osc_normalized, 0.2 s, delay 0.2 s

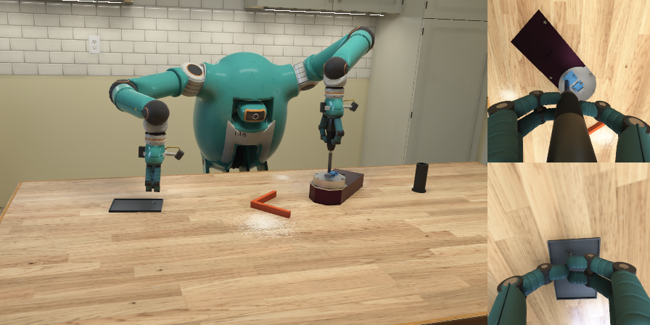R 566 -418 46, -3 -4 -100, 98 -18 -2, 0, tips 0 -8 125, 12 5 127, -12 5 127. L 576 136 175, 3 1 -100, 100 -2 3, 19, tips 0 20 128, 12 -18 129, -12 -14 129. Base. Camera 1915 -524 527, -92 26 -28, 26 97 4

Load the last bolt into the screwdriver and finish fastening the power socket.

[-0.002, 0.007, -0.005, 0.050, 0.021, 0.586, 0.83, 0.000, 0.000, 0.000, 0.000, 0.000, 0.000, 0.000, 0.000, 0.000, 0.000, 0.000, 0.000, 0.000, 0.000, 0.000, 0.94, 0.000, 0.000, 0.000, 0.000, 0.000, 0.000, 0.000, 0.000, 0.000, 0.000, 0.000, 0.000]
